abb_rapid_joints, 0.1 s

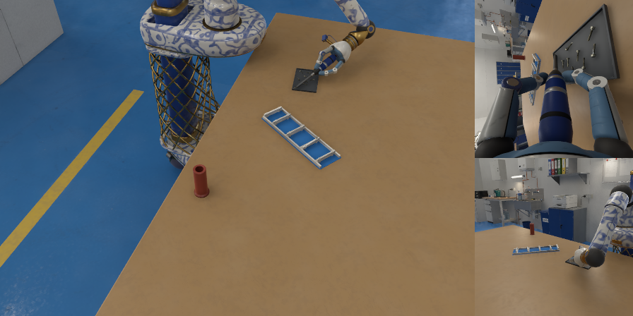R joints -19 77 -12 63 -28 95 -15, 485 -58 54, -54 -73 -41, 46 15 -88, 20, tips 0 -18 145, 20 11 145, -11 7 146. Torso joints 530. Base. Camera 677 -1567 1056, -24 67 -71, 95 33 -1
MoveAbsJ [-19.1,76.5,-11.7,63.2,-27.9,94.8,-14.9], vmax, fine, tool0;
g_MoveTo 20.1;
Set_thumb [0.0,-17.6,145.4];
Set_index [20.0,11.4,145.4];
Set_middle [-11.4,7.2,145.7];
Set_torso [529.8];
Set_base [0.0,0.0,0.0];

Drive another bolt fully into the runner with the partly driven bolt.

MoveAbsJ [-19.8,76.7,-13.8,63.0,-25.9,94.5,-6.4], vmax, fine, tool0;
g_MoveTo 5.1;
Set_thumb [1.0,9.5,128.4];
Set_index [-14.3,-15.2,113.4];
Set_middle [17.1,-5.3,125.2];
Set_base [-0.2,-0.2,0.0];
